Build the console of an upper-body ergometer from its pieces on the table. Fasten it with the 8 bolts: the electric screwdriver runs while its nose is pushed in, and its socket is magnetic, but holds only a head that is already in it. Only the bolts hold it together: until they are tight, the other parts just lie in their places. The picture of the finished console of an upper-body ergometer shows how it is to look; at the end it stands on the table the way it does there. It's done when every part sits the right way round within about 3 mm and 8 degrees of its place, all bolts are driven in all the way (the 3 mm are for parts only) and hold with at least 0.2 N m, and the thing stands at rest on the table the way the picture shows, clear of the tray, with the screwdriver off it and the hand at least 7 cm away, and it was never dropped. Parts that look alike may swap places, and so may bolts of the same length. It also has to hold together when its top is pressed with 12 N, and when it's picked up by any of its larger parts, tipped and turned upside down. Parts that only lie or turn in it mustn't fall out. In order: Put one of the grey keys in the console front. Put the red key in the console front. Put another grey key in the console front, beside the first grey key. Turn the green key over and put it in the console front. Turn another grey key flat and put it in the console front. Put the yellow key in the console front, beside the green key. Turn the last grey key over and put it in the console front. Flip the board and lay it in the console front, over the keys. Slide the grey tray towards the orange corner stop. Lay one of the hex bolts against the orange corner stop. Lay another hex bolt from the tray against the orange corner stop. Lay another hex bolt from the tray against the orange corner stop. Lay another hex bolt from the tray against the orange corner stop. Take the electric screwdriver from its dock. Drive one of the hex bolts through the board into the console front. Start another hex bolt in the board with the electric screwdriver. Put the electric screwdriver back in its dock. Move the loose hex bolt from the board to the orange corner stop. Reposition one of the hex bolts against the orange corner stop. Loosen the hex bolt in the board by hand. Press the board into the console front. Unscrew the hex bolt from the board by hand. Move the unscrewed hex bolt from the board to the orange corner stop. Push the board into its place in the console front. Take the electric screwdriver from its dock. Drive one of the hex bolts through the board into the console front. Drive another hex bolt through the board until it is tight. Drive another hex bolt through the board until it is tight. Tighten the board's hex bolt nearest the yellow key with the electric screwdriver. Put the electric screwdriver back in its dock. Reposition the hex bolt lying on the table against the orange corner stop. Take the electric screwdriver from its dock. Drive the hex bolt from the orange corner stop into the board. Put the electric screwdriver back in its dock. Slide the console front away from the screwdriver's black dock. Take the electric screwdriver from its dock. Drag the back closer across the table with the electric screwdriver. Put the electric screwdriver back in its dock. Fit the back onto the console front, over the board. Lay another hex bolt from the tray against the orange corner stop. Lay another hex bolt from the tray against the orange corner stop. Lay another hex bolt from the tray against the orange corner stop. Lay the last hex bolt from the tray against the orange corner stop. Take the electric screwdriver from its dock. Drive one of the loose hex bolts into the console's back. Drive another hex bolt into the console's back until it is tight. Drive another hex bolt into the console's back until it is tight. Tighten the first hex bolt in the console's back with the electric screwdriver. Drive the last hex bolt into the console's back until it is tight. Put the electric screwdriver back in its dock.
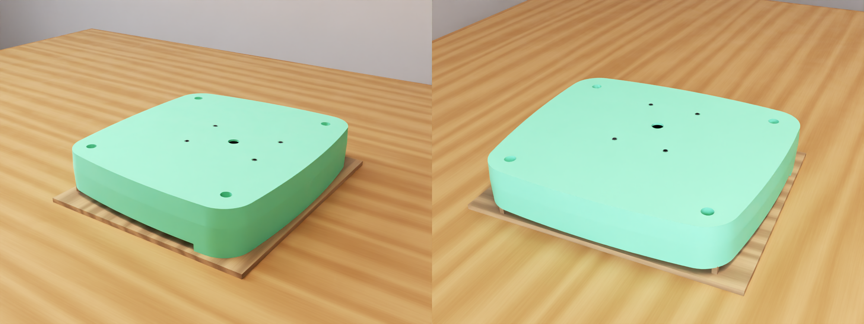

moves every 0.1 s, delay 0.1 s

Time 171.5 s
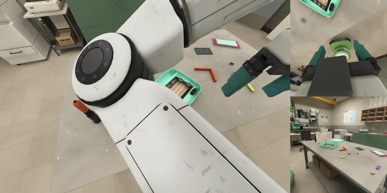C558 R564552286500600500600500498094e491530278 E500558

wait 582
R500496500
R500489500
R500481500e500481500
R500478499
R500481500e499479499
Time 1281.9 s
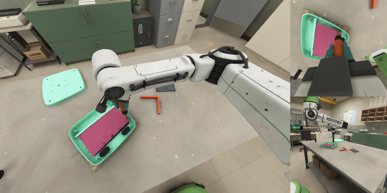C555 R475601306500600499598500482030e561547312 E480556

hold
hold
hold
hold
hold
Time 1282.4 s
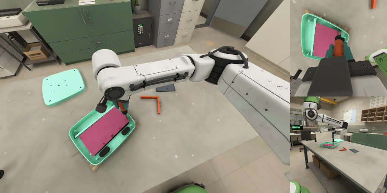C555 R475601306500600499598500482030e561547312 E480556

hold
hold
hold
hold
hold
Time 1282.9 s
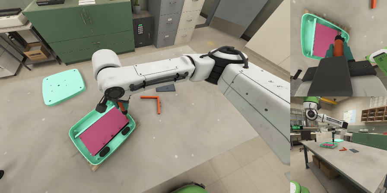C555 R475601306500600499598500482030e561547312 E480556

hold
hold
hold
hold
hold
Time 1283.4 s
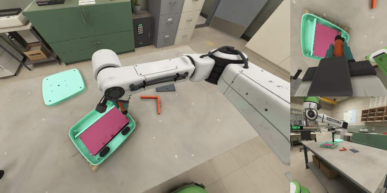C555 R475601306500600499598500482030e561547312 E480556

hold
hold
hold
hold
hold
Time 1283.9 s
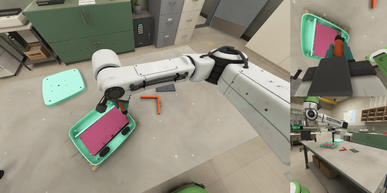C555 R475601306500600499598500482030e561547312 E480556

hold
hold
hold
hold
hold
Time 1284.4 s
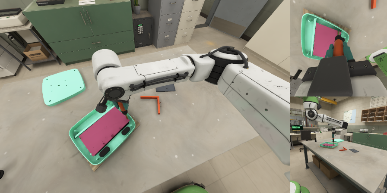C555 R475601306500600499598500482030e561547312 E480556

hold
hold
hold
hold
hold
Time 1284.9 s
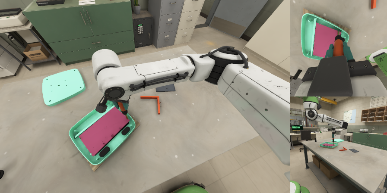C555 R475601306500600499598500482030e561547312 E480556

hold
hold
hold
hold
hold
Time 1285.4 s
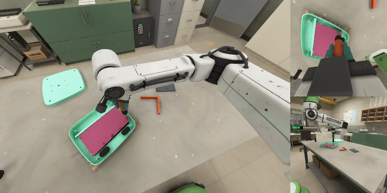C555 R475601306500600499598500482030e561547312 E480556

hold
hold
hold
hold
hold
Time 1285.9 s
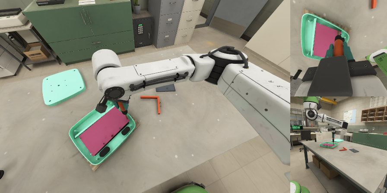C555 R475601306500600499598500482030e561547312 E480556

hold
hold
hold
hold
hold
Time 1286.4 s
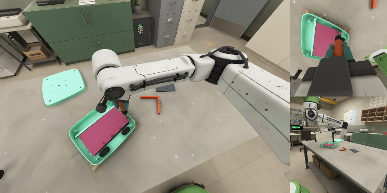C555 R475601306500600499598500482030e561547312 E480556

hold
hold
hold
hold
hold
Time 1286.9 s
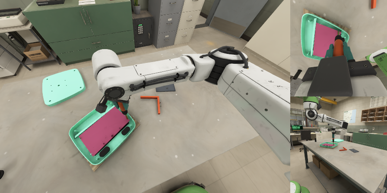C555 R475601306500600499598500482030e561547312 E480556

hold
hold
hold
hold
hold
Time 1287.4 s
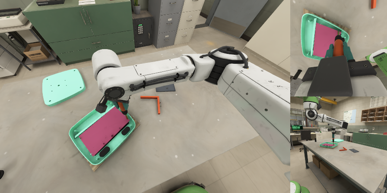C555 R475601306500600499598500482030e561547312 E480556

hold
hold
hold
hold
hold
hold
